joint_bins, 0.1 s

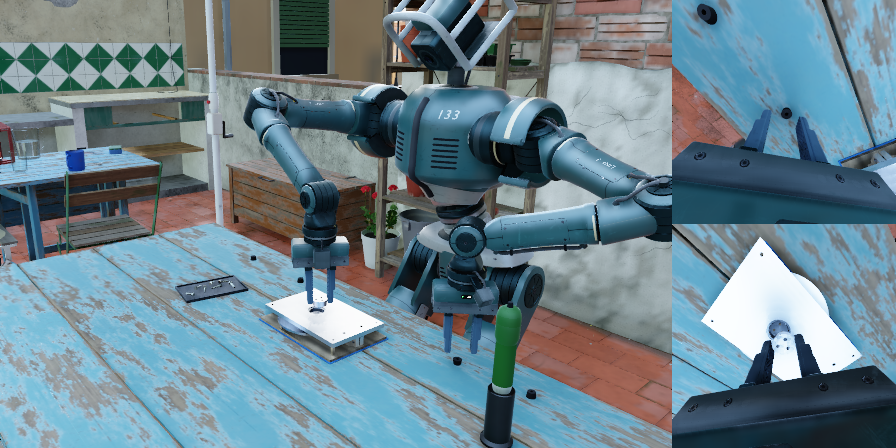R joints 99 11 -119 97 -83 62 -155, 409 -9 67, 0 0 -100, -84 54 0, 30. L joints 66 72 -92 131 -113 76 -73, 306 270 38, 0 0 -100, 70 -71 0, 36. Torso joints 358. Base. Camera 1112 856 567, -62 -72 -30, -76 65 1

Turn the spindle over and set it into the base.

127 128 127 128 127 127 128 55 128 128 128 128 128 128 128 60 128 128 128 128
